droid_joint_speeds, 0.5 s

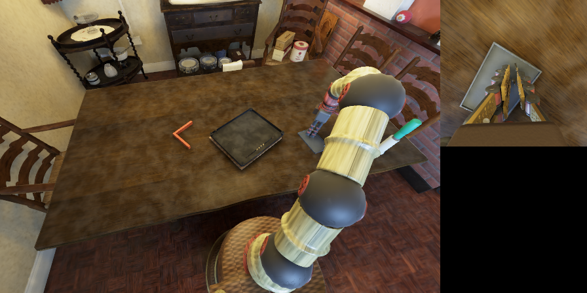R joints 42 29 24 72 0 54 -86, 537 -450 784, 0 0 -100, 69 -72 0, 12. Torso joints 46. Base. Camera 47 170 1528, 56 -13 -82, -22 -97 0

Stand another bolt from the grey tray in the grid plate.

[0.00, 0.00, 0.00, 0.00, 0.00, 0.00, 0.00, 0.95, 0.000, 0.000, 0.000, 0.000]
